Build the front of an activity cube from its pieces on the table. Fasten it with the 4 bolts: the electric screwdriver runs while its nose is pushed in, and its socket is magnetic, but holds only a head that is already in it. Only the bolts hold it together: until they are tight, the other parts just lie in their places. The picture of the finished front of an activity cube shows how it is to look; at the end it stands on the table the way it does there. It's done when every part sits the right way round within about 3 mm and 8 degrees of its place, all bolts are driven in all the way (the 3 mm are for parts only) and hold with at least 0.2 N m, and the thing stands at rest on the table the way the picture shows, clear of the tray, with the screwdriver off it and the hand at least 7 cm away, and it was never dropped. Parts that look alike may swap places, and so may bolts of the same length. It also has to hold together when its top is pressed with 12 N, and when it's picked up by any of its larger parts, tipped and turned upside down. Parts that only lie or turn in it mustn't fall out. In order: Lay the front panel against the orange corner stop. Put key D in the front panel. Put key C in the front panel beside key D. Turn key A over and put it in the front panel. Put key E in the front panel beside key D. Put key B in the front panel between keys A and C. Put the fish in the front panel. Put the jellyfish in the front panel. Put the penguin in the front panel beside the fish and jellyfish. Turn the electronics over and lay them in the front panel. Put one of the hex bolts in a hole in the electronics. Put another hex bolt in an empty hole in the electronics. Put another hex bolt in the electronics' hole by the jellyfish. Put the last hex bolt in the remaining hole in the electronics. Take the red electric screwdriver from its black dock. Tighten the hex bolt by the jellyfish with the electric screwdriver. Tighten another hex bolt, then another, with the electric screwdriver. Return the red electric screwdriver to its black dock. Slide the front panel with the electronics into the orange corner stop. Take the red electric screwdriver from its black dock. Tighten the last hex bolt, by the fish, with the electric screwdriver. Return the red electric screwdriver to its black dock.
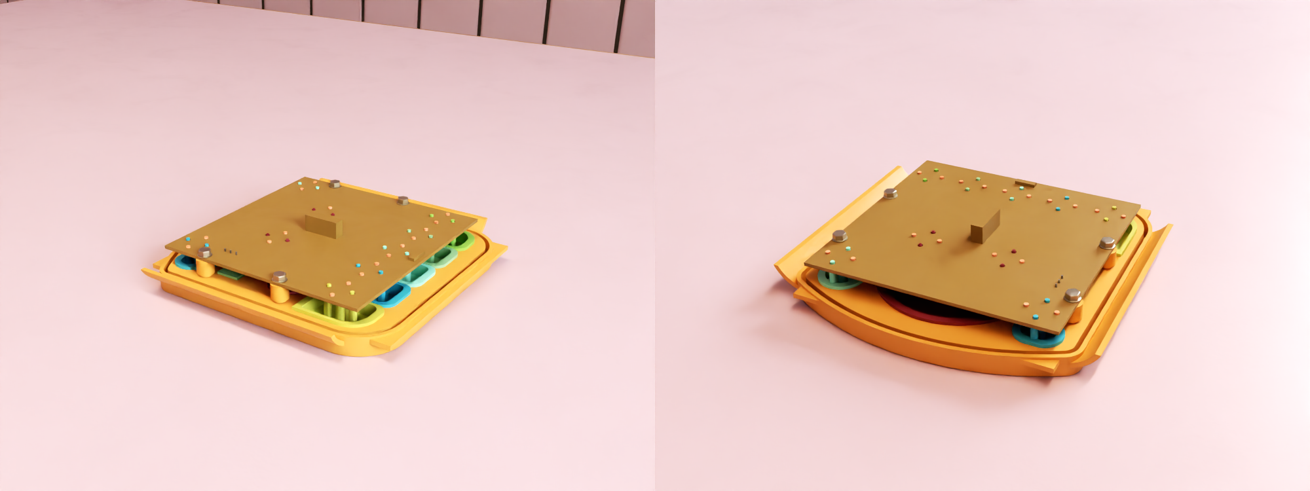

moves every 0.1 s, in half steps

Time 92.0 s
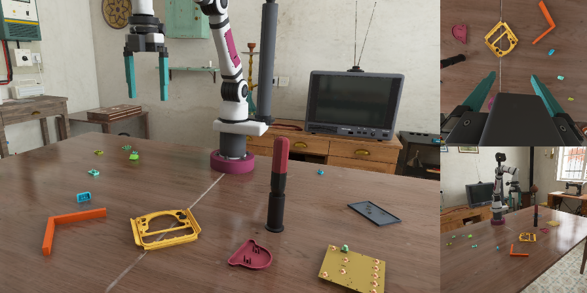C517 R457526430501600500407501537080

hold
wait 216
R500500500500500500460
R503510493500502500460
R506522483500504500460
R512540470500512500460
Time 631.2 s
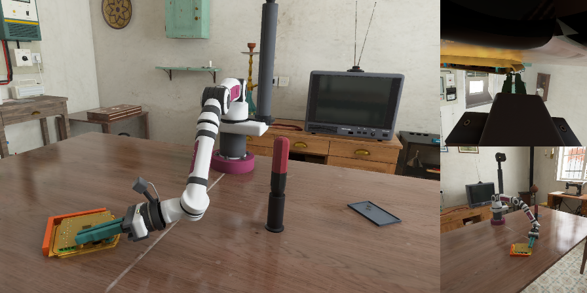C517 R426594385405526485515499401006

hold
hold
hold
hold
hold
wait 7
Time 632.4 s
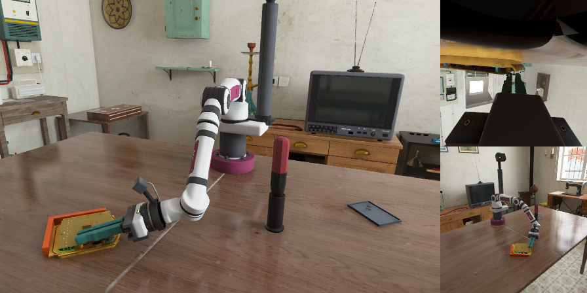C517 R426594385405526485515499401006

hold
R499502502
R499498502
R499494502
R500492500
R500494500
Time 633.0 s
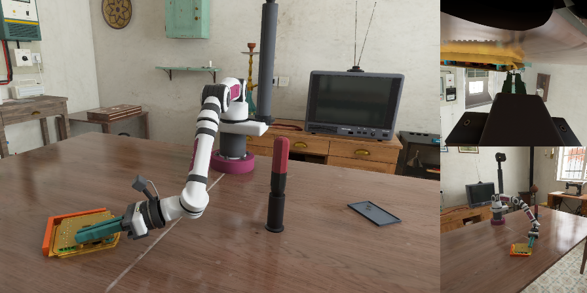C517 R426593385405527485515499401006

hold
R500498500
hold
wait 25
R500502500
R500504500
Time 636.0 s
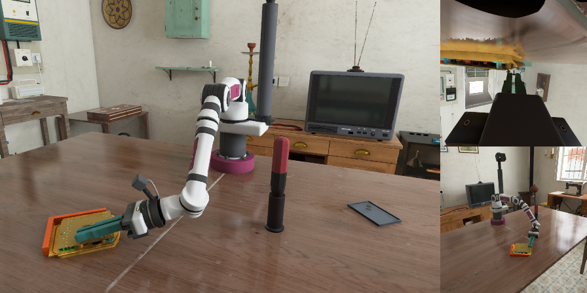C517 R426593385405527486515499401006

R498504499
R501504498498500499500
R501504498
R502504501
R502504501
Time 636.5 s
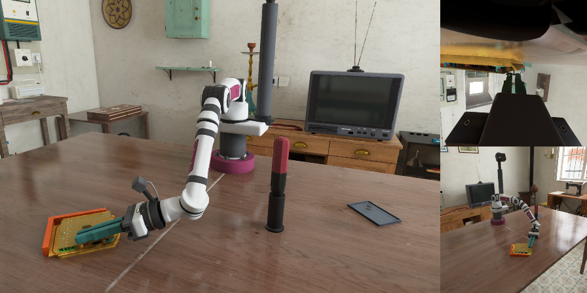C517 R426594385405527485515498401006

hold
R500502500
hold
R499502502
hold
R497502501
hold
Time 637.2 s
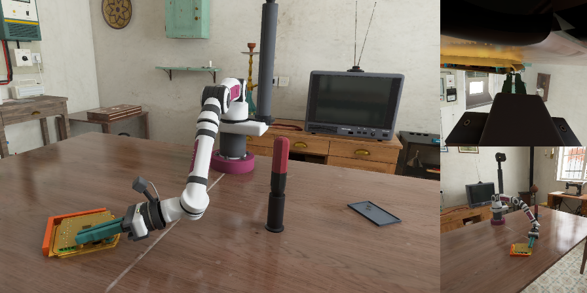C517 R426594385405527485515498401006

R498502499
R502502501
hold
R501502503
R499502502
